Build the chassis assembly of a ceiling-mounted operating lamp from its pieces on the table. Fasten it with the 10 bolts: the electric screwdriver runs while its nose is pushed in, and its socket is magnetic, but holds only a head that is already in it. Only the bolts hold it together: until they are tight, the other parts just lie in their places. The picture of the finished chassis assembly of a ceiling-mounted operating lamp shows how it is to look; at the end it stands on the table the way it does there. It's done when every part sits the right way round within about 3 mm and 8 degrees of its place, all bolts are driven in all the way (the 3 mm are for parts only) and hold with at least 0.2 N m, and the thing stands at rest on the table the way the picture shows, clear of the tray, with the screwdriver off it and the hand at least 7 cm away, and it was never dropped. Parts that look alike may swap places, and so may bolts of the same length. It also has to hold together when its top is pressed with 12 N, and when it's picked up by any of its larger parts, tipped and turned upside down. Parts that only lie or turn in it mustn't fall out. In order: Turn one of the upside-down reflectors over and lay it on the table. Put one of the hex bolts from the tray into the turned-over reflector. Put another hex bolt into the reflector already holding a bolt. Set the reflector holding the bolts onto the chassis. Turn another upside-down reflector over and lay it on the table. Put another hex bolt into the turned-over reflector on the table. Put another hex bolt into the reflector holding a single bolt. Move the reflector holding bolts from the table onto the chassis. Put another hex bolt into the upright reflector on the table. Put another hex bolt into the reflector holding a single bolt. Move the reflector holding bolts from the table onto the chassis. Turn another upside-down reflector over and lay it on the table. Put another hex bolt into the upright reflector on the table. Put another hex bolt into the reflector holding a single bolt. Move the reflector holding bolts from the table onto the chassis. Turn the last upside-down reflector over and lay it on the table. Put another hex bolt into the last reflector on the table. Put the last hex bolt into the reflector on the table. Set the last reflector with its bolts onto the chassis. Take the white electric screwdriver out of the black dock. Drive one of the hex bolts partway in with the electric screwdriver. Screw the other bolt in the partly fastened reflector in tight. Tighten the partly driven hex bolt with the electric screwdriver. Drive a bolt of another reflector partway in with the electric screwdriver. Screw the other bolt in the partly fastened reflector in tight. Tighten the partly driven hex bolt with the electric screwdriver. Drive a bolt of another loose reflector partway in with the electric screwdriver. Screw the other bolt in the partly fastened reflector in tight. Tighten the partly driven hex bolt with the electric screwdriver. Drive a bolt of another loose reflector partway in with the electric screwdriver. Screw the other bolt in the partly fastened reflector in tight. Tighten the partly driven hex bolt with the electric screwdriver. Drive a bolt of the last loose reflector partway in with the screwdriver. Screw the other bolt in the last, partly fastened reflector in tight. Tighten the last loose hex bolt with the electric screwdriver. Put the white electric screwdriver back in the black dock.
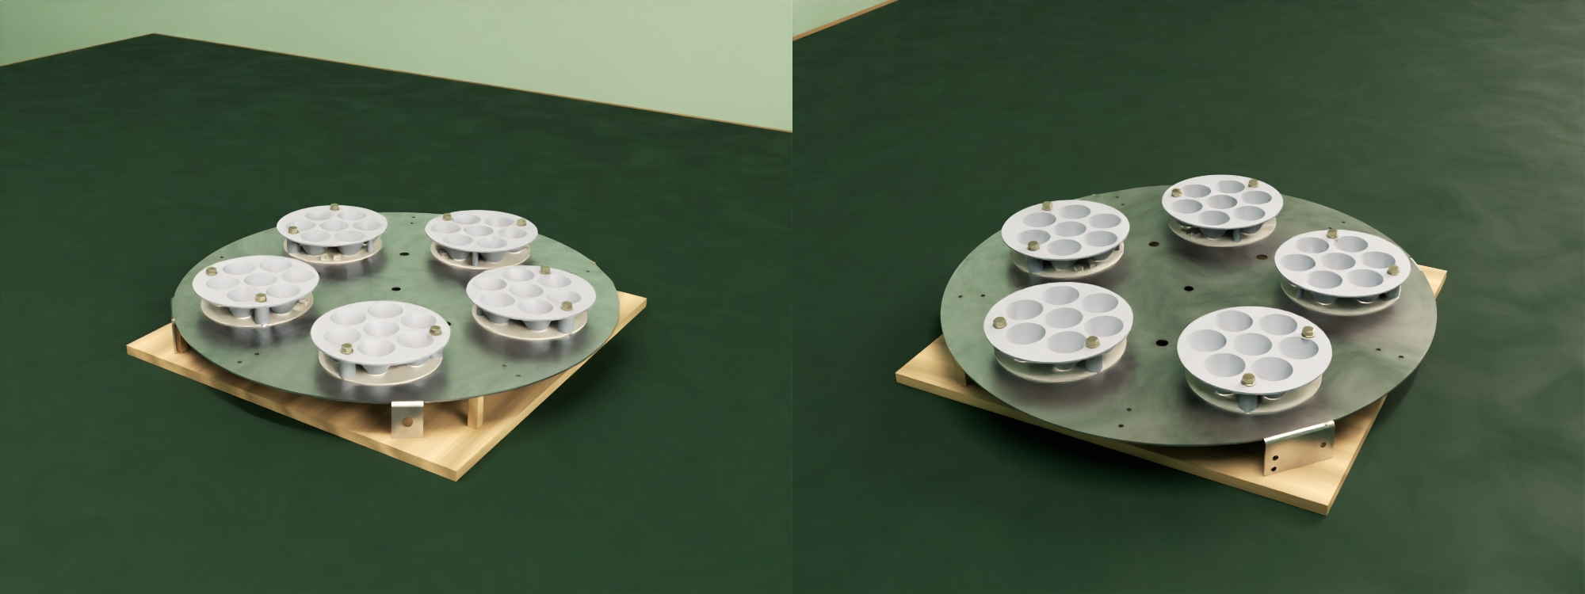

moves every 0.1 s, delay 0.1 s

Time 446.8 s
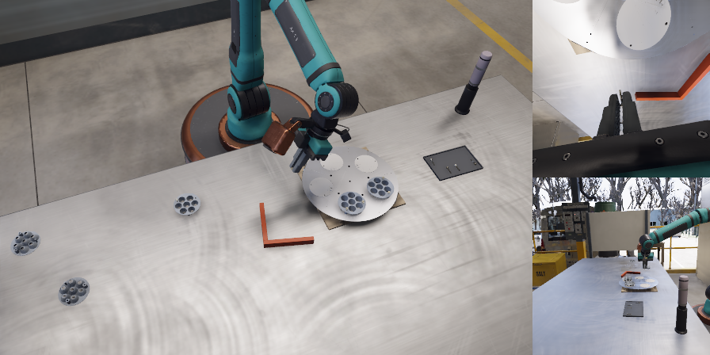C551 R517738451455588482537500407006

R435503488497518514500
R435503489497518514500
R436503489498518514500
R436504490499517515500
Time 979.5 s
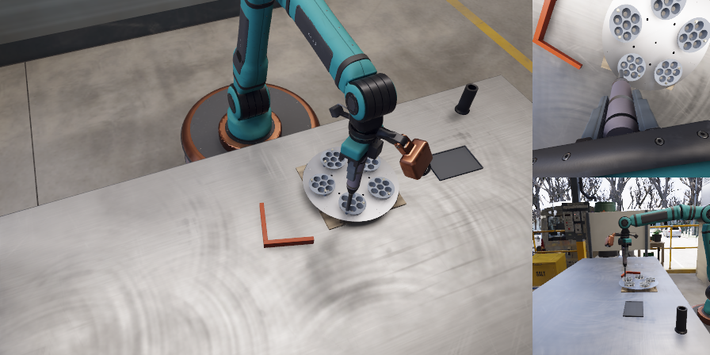C551 R557711426502600498560501580033

hold
hold
hold
hold
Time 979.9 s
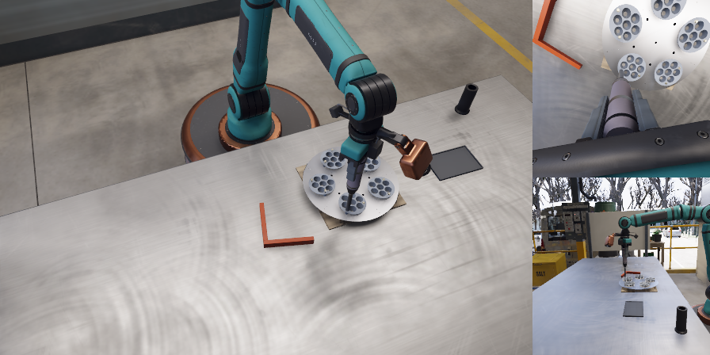C551 R557711426502600498560501580033

hold
hold
R499502501
hold
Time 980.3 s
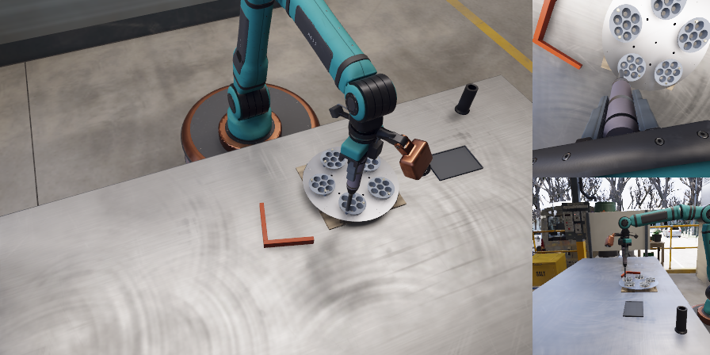C551 R557711426502600498560501580033

R499503501
hold
hold
hold
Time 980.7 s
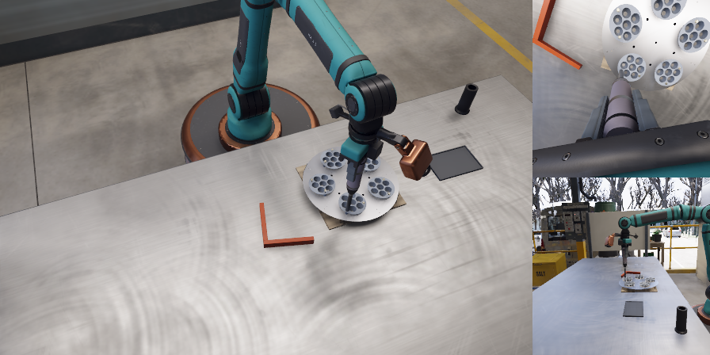C551 R557711426502600498560501580033

hold
hold
hold
hold
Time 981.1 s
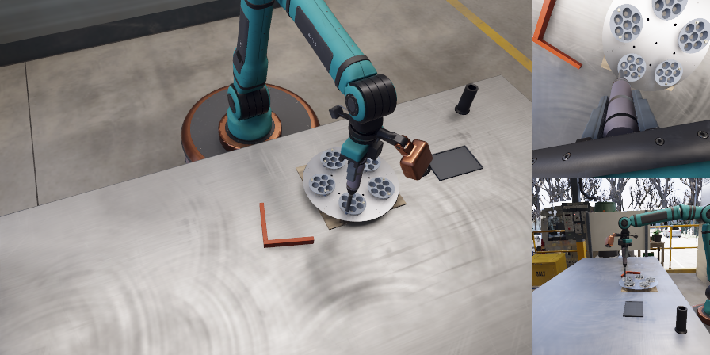C551 R557711426502600498560501580033

hold
hold
hold
hold
